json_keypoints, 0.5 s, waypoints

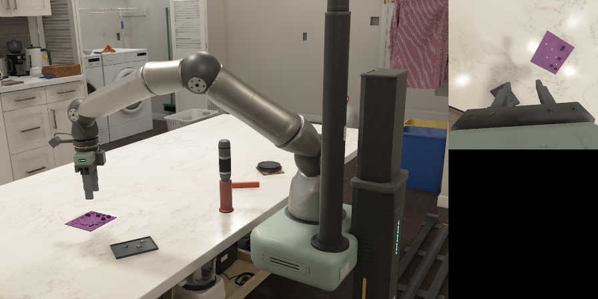R 565 322 137, 0 0 -100, 60 -80 0, 53. Base. Camera -466 1115 604, 56 -78 -28, -82 -58 -3
{"arm": {"points": [565.6, 321.9, 257.0, 543.3, 350.5, 137.0, 586.8, 292.5, 136.9]}, "base": [0.0, 0.0, 0.000]}

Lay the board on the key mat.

{"arm": {"points": [619.2, 276.0, 222.7, 593.1, 286.6, 102.7, 645.4, 265.0, 102.8]}}
